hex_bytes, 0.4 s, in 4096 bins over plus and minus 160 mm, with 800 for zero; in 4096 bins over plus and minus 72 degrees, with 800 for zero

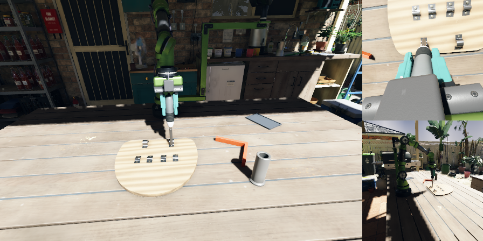R -46 251 550, 2 99 -15, -99 0 -14, 32. Camera 422, -1 47 88, 100 2 0

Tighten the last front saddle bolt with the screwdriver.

800800800800800800FED
